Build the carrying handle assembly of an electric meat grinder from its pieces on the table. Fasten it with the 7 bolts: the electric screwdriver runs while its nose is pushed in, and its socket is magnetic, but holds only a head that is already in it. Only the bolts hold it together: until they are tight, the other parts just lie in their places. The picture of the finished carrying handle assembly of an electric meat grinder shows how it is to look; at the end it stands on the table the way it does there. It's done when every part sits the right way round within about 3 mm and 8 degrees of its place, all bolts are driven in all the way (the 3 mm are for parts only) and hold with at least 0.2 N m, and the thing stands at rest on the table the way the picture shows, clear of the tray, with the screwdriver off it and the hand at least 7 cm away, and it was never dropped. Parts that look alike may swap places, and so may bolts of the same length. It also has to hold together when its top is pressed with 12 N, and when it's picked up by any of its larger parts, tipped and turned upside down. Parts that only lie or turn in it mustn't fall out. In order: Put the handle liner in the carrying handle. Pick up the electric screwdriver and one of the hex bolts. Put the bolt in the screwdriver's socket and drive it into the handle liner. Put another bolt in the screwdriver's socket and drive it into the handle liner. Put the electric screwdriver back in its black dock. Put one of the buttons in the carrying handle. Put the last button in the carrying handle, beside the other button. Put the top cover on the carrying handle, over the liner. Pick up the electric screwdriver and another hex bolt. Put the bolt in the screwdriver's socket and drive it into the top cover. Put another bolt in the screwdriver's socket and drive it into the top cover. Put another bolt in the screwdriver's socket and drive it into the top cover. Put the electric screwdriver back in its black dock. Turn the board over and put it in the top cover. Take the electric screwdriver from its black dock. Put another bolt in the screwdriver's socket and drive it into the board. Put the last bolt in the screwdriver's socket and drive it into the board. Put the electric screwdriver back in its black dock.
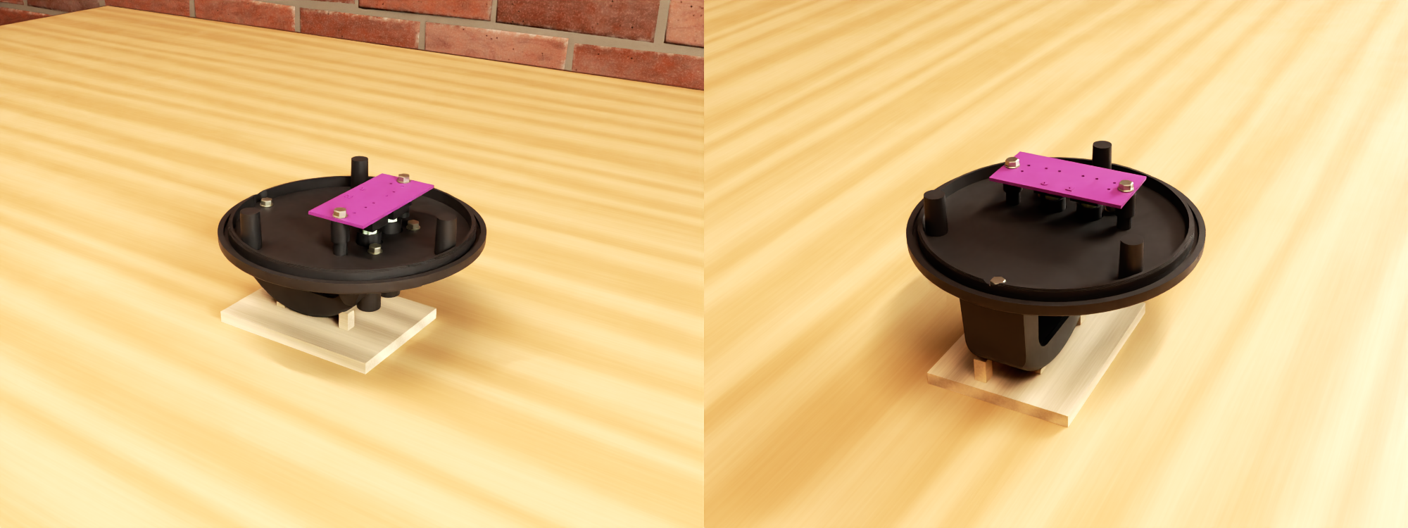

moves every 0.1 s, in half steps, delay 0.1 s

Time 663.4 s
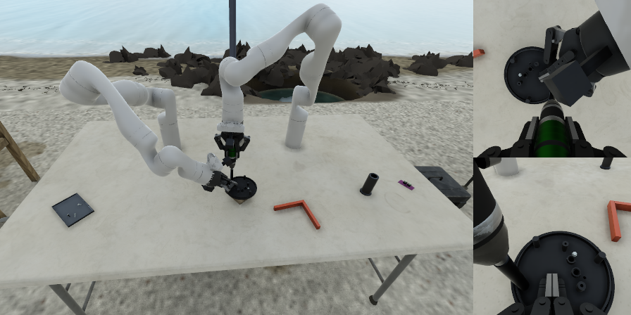C539 R503665412567564537551497414000e393562411 L499638425497600500401497512030e567528453

hold
hold
hold
hold
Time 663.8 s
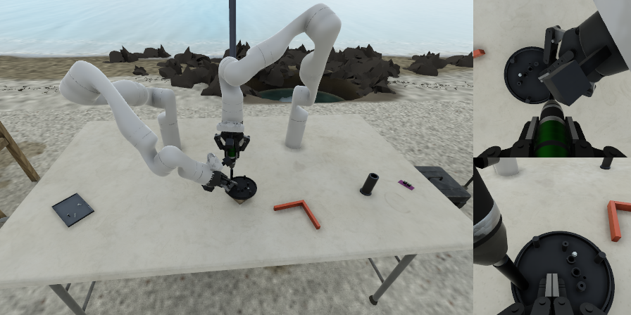C539 R503665412567564537551497414000e393562411 L499638425497600500401497512030e567528453

hold
hold
hold
hold
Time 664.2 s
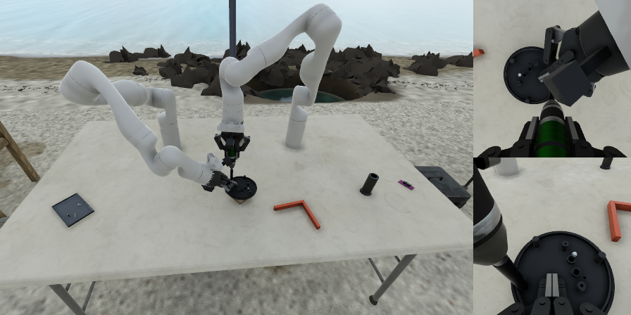C539 R503665412567564537551497414000e393562411 L499638425497600500401497511030e568528453

hold
hold
hold
hold
